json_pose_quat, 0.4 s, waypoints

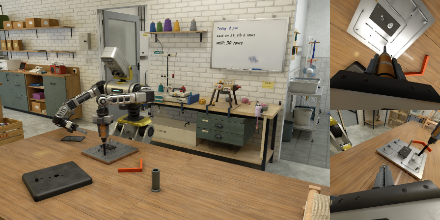R 432 -13 87, -39 82 -42, 73 55 40, 3. L 530 270 151, 0 0 -100, -36 93 0, 36. Base. Camera 1593 1381 666, -82 -52 -24, -54 84 0
{"right": {"position": [0.432, -0.013, 0.087], "rotation": [0.380, -0.275, -0.795, -0.384], "gripper": 0.003}, "left": {"position": [0.530, 0.270, 0.151], "rotation": [0.001, -0.184, 0.983, 0.001], "gripper": 0.036}, "base": [0.000, 0.000, 0.000]}

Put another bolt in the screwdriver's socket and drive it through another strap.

{"right": {"position": [0.443, 0.008, 0.091], "rotation": [0.416, -0.378, -0.710, -0.424], "gripper": 0.000}, "left": {"position": [0.530, 0.270, 0.147], "rotation": [-0.001, -0.183, 0.983, 0.001], "gripper": 0.000}}
